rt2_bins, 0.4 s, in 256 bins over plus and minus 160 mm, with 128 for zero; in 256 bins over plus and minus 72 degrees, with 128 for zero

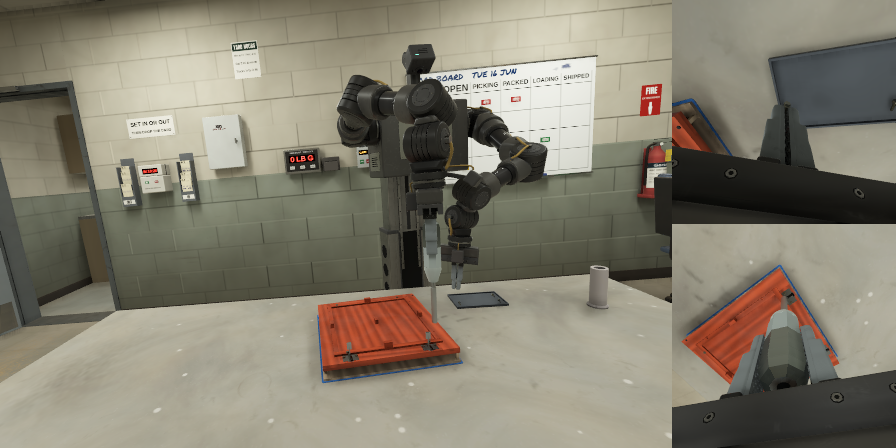R 671 -279 260, 0 0 -100, 89 -46 0, 34. L 424 -74 55, 3 -13 -99, 60 79 -9, 2. Base. Camera 1255 -586 428, -97 18 -16, 20 98 -9

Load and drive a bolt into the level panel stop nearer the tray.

0 128 128 128 128 128 128 199 139 116 133 116 101 61 248 128 128 128
